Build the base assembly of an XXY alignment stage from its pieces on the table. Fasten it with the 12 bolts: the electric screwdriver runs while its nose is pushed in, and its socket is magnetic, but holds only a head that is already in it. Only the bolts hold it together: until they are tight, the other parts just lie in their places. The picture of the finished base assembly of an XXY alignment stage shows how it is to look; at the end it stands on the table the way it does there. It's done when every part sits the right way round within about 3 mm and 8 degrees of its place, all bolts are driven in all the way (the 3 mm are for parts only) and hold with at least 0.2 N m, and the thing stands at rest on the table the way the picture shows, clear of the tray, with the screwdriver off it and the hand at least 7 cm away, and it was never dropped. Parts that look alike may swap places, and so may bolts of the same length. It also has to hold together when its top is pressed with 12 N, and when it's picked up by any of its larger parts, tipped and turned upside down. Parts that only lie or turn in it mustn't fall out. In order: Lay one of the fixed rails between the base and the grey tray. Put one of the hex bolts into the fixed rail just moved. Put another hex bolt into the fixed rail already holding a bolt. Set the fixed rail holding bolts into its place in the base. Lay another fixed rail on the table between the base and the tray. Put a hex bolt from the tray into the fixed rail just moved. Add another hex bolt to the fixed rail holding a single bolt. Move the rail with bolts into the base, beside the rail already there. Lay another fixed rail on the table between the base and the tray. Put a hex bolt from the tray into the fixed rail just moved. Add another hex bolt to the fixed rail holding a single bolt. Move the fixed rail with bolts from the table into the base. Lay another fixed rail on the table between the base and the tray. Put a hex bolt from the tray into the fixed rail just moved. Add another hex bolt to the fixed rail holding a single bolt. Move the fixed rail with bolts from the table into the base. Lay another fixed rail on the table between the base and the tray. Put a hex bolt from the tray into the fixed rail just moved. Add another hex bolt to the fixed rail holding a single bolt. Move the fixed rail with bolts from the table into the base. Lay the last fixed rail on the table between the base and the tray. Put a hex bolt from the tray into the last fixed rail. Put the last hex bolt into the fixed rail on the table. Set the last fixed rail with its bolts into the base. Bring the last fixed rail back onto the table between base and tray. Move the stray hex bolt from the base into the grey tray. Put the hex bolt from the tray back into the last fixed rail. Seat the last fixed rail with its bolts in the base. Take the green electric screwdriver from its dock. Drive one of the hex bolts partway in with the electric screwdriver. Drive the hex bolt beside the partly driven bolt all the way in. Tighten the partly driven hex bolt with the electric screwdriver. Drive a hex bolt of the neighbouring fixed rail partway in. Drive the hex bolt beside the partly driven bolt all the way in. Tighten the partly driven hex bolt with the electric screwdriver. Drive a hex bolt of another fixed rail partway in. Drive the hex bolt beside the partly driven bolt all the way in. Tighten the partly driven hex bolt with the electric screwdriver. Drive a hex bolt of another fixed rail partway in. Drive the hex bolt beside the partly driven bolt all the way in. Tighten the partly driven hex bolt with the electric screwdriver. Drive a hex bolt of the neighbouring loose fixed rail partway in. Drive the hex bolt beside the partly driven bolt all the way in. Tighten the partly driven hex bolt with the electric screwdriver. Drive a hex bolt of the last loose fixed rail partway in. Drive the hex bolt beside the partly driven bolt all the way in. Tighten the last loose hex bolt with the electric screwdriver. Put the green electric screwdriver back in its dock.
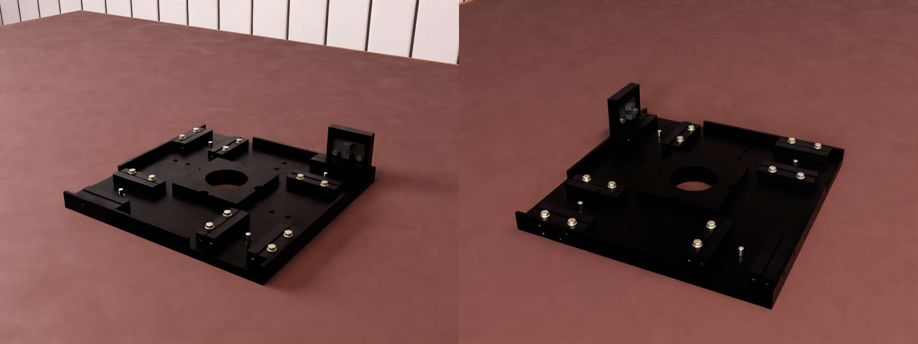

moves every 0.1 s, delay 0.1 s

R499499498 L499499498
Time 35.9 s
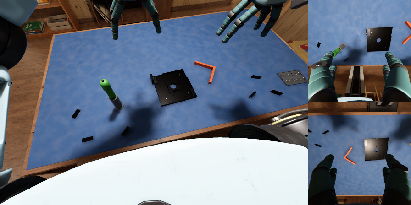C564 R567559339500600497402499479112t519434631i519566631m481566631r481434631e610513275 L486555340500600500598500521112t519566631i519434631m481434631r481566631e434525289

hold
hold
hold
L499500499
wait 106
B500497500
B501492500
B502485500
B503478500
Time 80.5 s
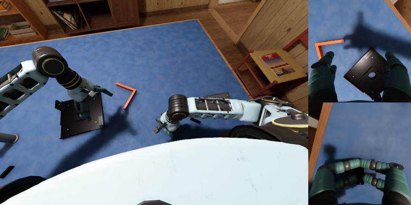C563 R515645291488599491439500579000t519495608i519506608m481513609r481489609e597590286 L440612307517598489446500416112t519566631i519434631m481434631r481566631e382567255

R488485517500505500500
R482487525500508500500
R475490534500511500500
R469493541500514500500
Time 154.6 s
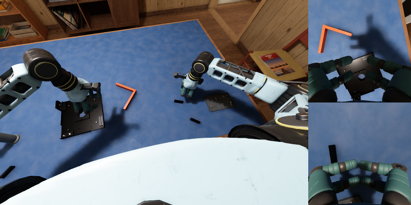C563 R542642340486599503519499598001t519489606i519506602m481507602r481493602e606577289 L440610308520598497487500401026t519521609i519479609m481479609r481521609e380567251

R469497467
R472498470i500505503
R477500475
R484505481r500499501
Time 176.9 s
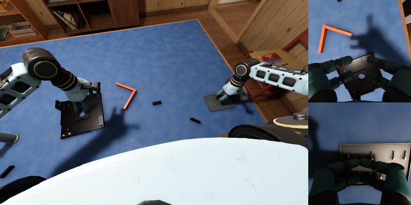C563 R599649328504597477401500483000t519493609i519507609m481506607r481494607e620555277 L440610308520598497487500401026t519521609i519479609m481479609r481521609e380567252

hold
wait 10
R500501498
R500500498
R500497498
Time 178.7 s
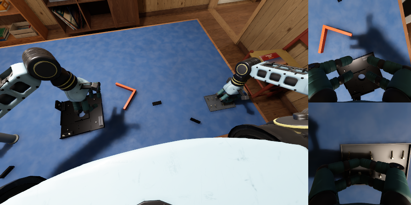C563 R599646328504597477401500484000t519494609i519506609m481505607r481495607e621554276 L440610308520598497487500401026t519521609i519479609m481479609r481521609e380567251

R489473499499511500500i500494496m500496498r500504498
R482474499499519500500t500504497i500494496
R477477499498526500500i500493495m500495497r500505497
R470484498498533501500t500505497m500495496r500505496
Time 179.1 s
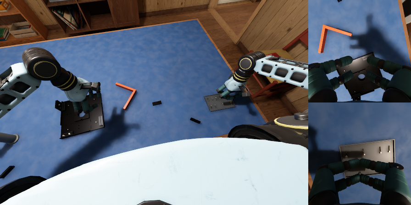C563 R595639328500597476400500501000t519495608i519506609m481505608r481495608e621551275 L440610308520598497487500401026t519521609i519479609m481479609r481521609e380567251

R466490499498538501500t500505497i500492495m500494496r500506496
R462495500498541501500t500505496i500492494m500493495r500507495
R461499500498543501500t500505496
R461501499497542502500
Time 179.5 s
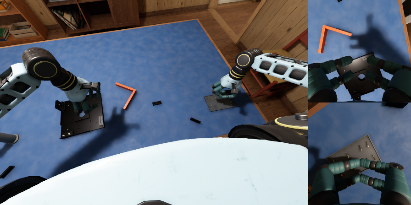C563 R584636329489597476409500542000t519495608i519506609m481505608r481495608e621552276 L440610308520598497487500401026t519521609i519479609m481479609r481521609e380567251

R461501499497540503500i500491493
R460500499496535504500
R459498499496530505500
R456497499495524506500
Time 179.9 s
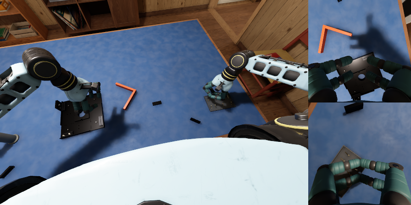C563 R572637330478595479432500573000t519495608i519506608m481505608r481495608e620555278 L440610308520598497487500401026t519521609i519479609m481479609r481521609e380567251

R454496498494520508500e494511510
R451496498493517510500
R448497498493515511500
R446499498493514512500
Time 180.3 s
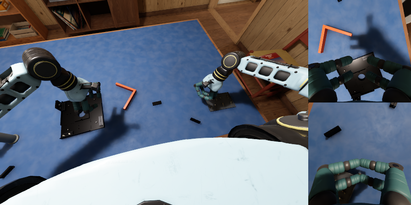C563 R557636330465591479448500586000t519495608i519506608m481505608r481495608e618559281 L440610308520598497487500401026t519521609i519479609m481479609r481521609e380567251

R445501498493514513500
R444503497494514513500
R444504497494514514500
R445504497495513513500
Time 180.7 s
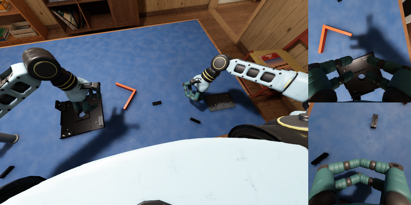C563 R542636330452585479460501592000t519495608i519506608m481505608r481495608e616564284 L440610308520598497487500401026t519521609i519479609m481479609r481521609e380567251

R448503497496513513500
R454502497497512512500
R462502497497510510500
R471501498498508508500
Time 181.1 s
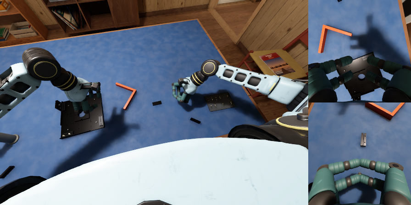C563 R526637329439577482472501596000t519495608i519506608m481505608r481495608e612570286 L440610308520598497487500401026t519521609i519479609m481479609r481521609e380567251

R479500499499506506500t500504498i500494496m500496497r500504497
R487500499t500502499i500497498m500499499r500501499
R493500499
hold
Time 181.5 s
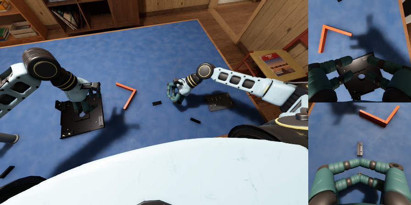C563 R519637329433573485479501598000t519495609i519506609m481505608r481495608e610574287 L440610308520598497487500401026t519521609i519479609m481479609r481521609e380567251

hold
Ri500495497m500498499r500502499
hold
hold
hold
Rt500503498
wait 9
R496499499500500502500
R491499498500500503500
R482499496499500506500
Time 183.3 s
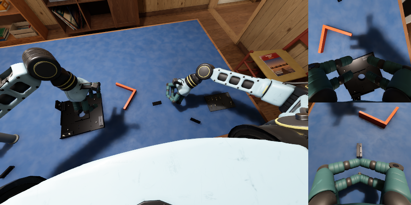C563 R518637329432572485479500598000t519495609i519506609m481505608r481496608e609574287 L440610308520598497487500401026t519521609i519479609m481479609r481521609e380567251

R473498495498500508500e490511506
R466498493498500510500
R462498492497500512500
R462500492497500512500
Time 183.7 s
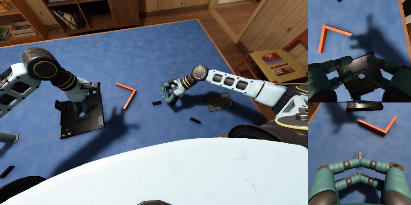C563 R510637328427566484478500598000t519495609i519506609m481504608r481496608e607577288 L440610308520598497487500401026t519521609i519479609m481479609r481521609e380567251

R465501492497500512500
R472505493498501511500
R479508494498501510500
R487509495499501507500
